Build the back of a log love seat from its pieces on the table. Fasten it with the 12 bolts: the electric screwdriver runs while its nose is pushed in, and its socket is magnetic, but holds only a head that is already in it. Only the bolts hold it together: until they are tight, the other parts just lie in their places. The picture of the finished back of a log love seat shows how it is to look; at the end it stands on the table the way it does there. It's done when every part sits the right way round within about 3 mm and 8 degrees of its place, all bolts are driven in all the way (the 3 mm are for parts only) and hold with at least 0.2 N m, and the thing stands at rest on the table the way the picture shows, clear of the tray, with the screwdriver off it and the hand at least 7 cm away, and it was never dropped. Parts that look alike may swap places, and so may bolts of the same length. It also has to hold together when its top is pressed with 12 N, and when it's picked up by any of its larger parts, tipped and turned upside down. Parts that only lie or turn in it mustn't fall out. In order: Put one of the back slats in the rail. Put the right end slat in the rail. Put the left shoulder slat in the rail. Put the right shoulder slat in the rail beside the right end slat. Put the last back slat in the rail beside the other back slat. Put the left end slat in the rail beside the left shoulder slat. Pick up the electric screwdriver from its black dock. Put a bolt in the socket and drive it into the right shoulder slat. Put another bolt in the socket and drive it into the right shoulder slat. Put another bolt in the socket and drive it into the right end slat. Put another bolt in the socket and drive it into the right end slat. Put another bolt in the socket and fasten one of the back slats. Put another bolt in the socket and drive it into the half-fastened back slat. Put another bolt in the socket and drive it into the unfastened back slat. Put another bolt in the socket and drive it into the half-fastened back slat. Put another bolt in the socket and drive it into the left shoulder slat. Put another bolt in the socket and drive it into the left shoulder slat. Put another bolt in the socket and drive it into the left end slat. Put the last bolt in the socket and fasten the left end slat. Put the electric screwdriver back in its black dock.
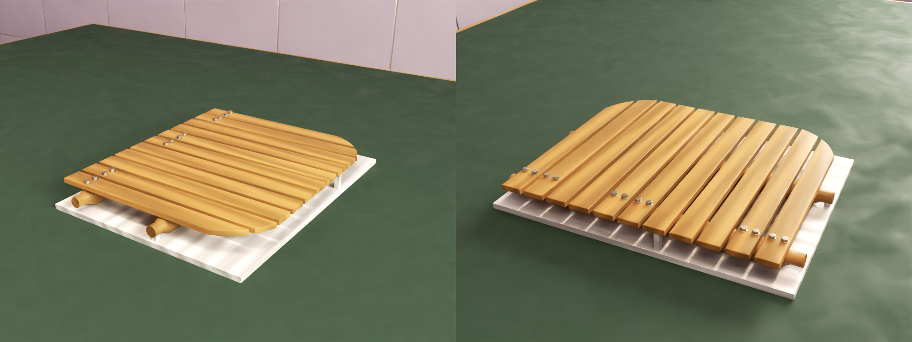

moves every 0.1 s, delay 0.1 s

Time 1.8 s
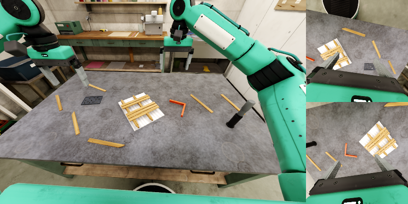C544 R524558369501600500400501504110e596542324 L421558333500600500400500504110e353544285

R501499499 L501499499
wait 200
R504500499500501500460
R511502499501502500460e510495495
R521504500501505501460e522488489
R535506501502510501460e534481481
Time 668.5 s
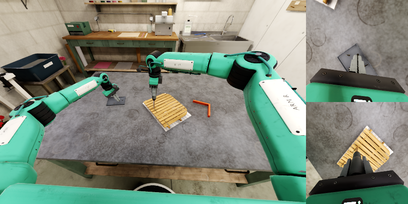C544 R501607381500600500511500599034e578540328 L431644402536593502443523421002e379583313

L534495481488487472500e495521488
R500504499 L534494481487487472500
L533492480486488473500
L533492480485490473500
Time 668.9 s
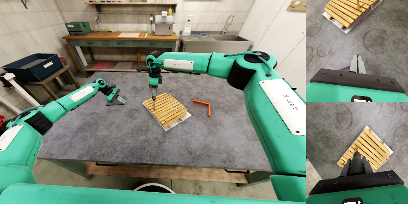C544 R501607381500600500511500599034e578540328 L445642394570572499471527408002e375592307

L533492479485492474500
L535492478484494475500
L533493478485495477500
R501503499 L531494479488497482500
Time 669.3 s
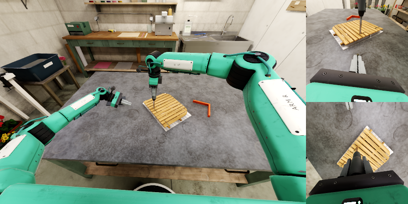C544 R501607381501600500511500599034e578540328 L461638384593537497492510401002e376606299

L525495483492498487500
R501503499 L518496489495499492500
L510498493497500496500
R501504499 L505499497
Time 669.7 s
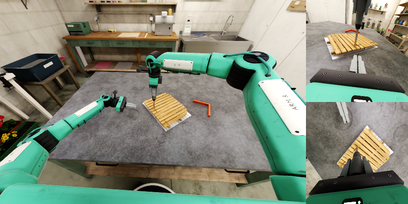C544 R501607381500600500511500599034e578541328 L470637379598521496496501400002e378611297

hold
hold
hold
hold
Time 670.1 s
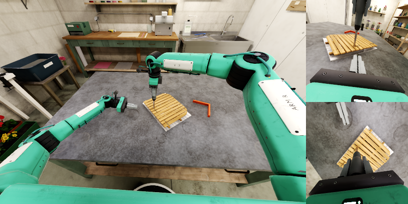C544 R501607381500600500511500599034e578541328 L471637378598520496496500400002e378612297

R501503500
hold
R501504499
hold
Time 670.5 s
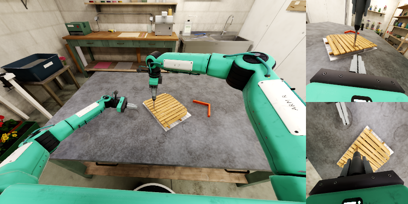C544 R501608381500600500511500599034e578541328 L471637378598520496496500400002e378612297

hold
hold
hold
R501504499
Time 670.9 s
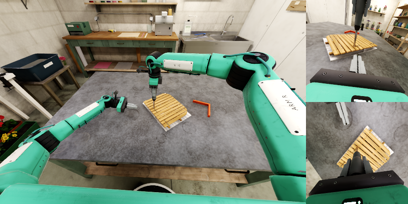C544 R501608381500600500511500599034e578541328 L471637378598520496496500400002e378612297

hold
hold
hold
hold
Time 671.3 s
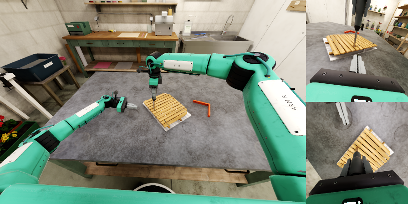C544 R501608381500600500511500599034e578541328 L471637378598520496496500400002e378612297

hold
R501504499
hold
hold
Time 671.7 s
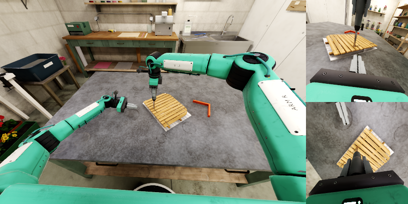C544 R501608381500600500511500599034e578541328 L471637378598520496496500400002e378612297

hold
hold
hold
hold
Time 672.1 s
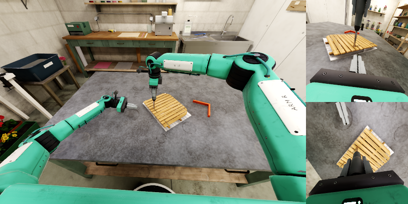C544 R501608381500600500511500599034e578541329 L471637378598520496496500400002e378612297

hold
hold
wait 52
R501501499
R501498499
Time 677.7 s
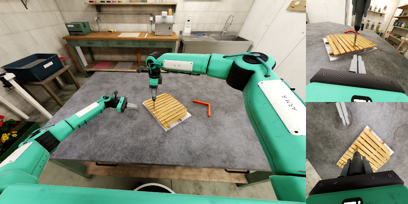C544 R501608381500600500511500599034e578541328 L471637378598520496496500400002e378612297

R499498499500500498500
R495499498501500496500
R490500498501500492500
R486501499501500488500
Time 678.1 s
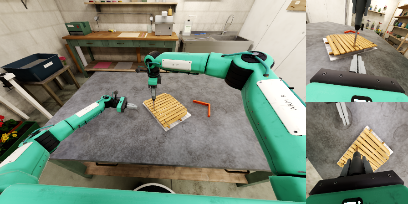C544 R500607380503600500511500599034e575540328 L471637378598520496496500400002e378612297

R483503499501500486500
R482504498501500486500
R483504498502500486500
R484505498502500487500
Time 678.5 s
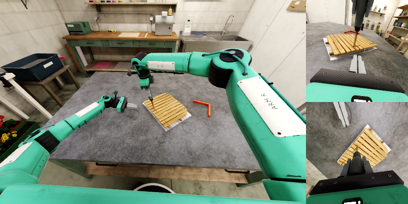C544 R493608380523597501510497599034e558539329 L471637378598520496496500400002e378611297

R487504498501500490500
R490503498501500492500
R494500499501500496500
R498497499
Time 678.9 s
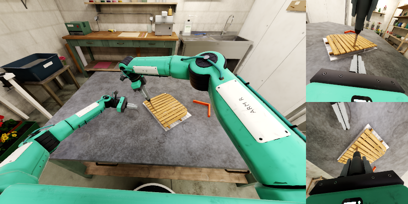C544 R487610380540592502510493599034e542541327 L471637378598520496496500400002e378611296

R501488499
R502478498
R499472498496490502500
R495470499489474506500
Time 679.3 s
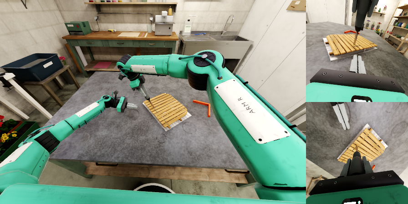C544 R487604379540592503508493599034e542538326 L471637378598520496496500400002e378611296

R493473500485462509500
R491478500485456511500
R489483500487453511500
R487485501488451512500
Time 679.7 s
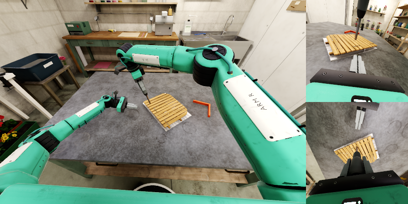C544 R483595380528596502461509592034e546535326 L471637378598520496496500400002e378611296

R485488501490451512500
R482489501492451512500
R481492501495456510500
R482496501498463509500
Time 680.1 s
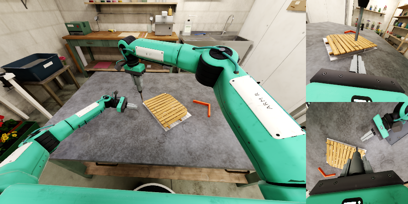C544 R476590381510600501409508541034e549537327 L471637378598520496496500400002e378611296

R487502500499476506500
R494508499500488503500
R499508499
hold
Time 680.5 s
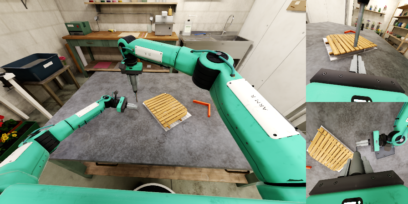C544 R470591381500600500400500504034e547540328 L471637378598520496496500400002e378611296

R501499498
hold
R501498498
hold
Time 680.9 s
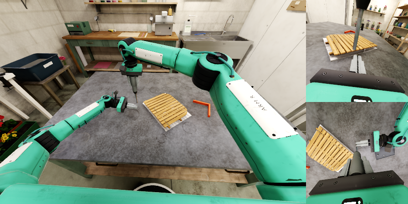C544 R470593381500600501400500504034e548541328 L471637378598520496496500400002e378611296

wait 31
L501498499
L501496502
L500493506
L500492507
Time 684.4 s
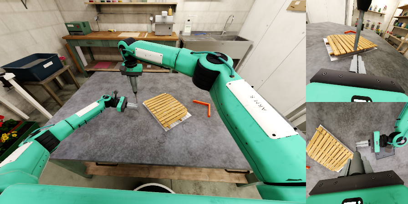C544 R470593381500600501400500504034e548541328 L471636379598520496496500400002e378611297

L501493506
L501494503
L501494500
L500494499
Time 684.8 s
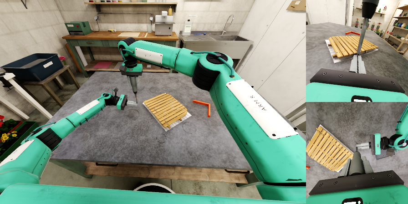C544 R470593381500600501400500504034e548541328 L471633381598520496496499400002e380610299

hold
L501497499
R502498499500506500500 L501498499
R502499499500523500500
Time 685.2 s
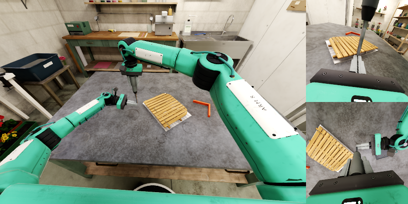C544 R470593381500600501400500505034e548541328 L471632381598520496496500400002e379610299

R501499499500540500500e495497499 L500499498
R501499499500549500500 L501498498
R501498499500554500500
R501499498501555500500 L502498499
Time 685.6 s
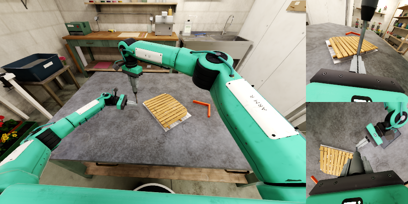C544 R471593382500600500420500560034e547540328 L471633381598520496496500400002e379610299

R500498499501555500500 L502497500
R500498499501554500500 L500498500
R500498499501554501500e495496498 L499498499
R500498499501554501500
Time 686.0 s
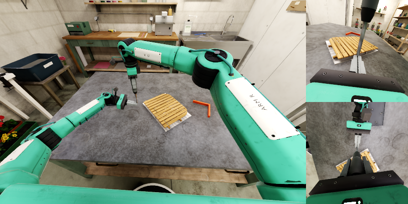C544 R470593382501600500487500599034e546539327 L471633381598520496496500400001e380610299

R501497499501543501500 L501497498
R501498499501508500500
R502499499501479500500 L502499498
R502499499501480500500
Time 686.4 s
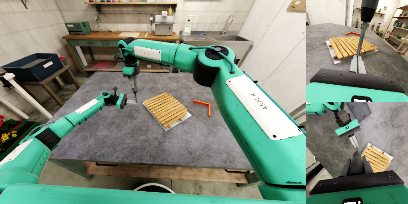C544 R470592382500600500523500597034e546536326 L471632381598520496496500400001e379609299

hold
hold
hold
hold
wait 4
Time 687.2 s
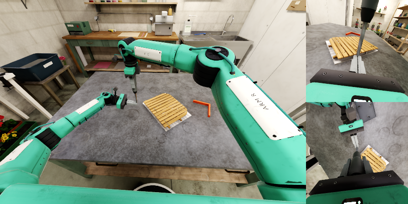C544 R470593381500600500511500599034e546537327 L471632381598520496496500400001e379610299

hold
hold
hold
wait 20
L501499499500500500514
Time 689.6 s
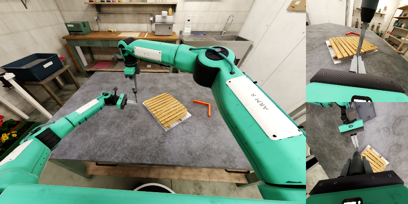C544 R470593381500600500511500599034e546537327 L471632381598520496496500400001e379610299

L501499499500500500509
hold
hold
L500499499
R504493498 L494500499
